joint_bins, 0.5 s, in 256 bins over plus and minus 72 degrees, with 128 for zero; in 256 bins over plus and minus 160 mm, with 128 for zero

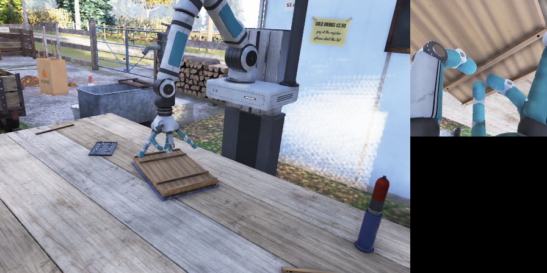R joints 9 35 127 10 18 89, 455 -53 825, 2 5 -100, -31 -95 -5, 22, tips 0 -19 133, 113 -36 129, 11 15 133, -11 15 133, -112 -36 130. Torso joints 715. Base. Camera 1182 762 1293, -72 -61 -34, -66 75 5

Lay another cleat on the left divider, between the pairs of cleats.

120 125 127 114 132 150 36 128 128 128 128 128 128 128 128 128 128 128 128 128 128 128 128 128 128 128
